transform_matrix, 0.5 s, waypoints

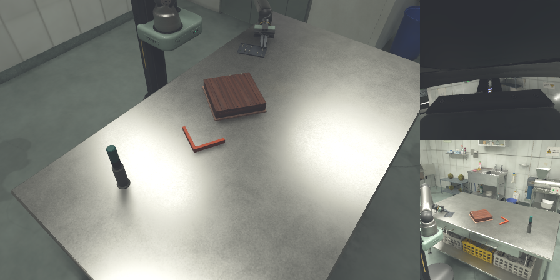R 523 233 17, 50 -77 -38, 84 54 0, 6. Base. Camera 1252 -1091 933, -42 51 -75, 77 64 0
matrix: -0.208 0.840 0.502 0.523 0.324 0.543 -0.775 0.233 -0.923 0.002 -0.385 0.017; gripper: 0.006
base: 0.000 0.000 0.000

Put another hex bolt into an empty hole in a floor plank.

matrix: -0.211 0.840 0.500 0.523 0.328 0.543 -0.773 0.233 -0.921 0.001 -0.390 0.015; gripper: 0.003
